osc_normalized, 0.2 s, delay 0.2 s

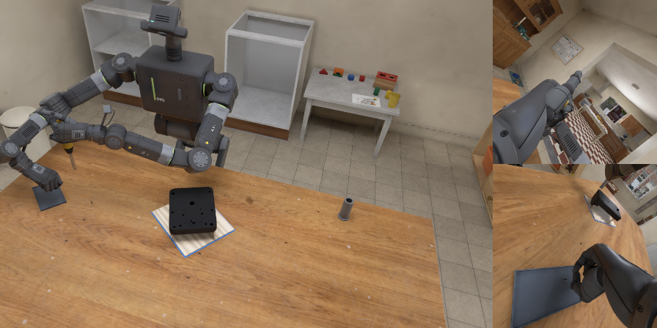R 498 -327 53, 0 0 -100, -26 96 0, 0, tips 15 43 105, 19 51 107, 7 45 63, -11 43 56, -22 42 51. L 470 -254 393, -27 -96 11, -95 25 -19, 0, tips 67 -94 79, 21 -34 67, 6 -30 60, -11 -26 55, -29 -43 71. Base. Camera 1317 625 1126, -75 -17 -65, -27 96 7

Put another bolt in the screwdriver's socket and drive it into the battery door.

[0.048, 0.000, -0.007, 0.002, -0.012, -0.049, 1.00, -0.010, -0.057, 0.039, -0.013, 0.060, 0.042, 0.000, -0.003, 0.023, 0.001, -0.005, 0.018, -0.001, -0.008, 0.013, 0.000, 0.000, 0.000, 0.000, 0.000, 0.000, 0.99, 0.000, 0.000, 0.000, 0.000, 0.000, 0.000, 0.000, 0.000, 0.000, 0.000, 0.000, 0.000, 0.000, 0.000, 0.000, 0.000, 0.000, 0.000]
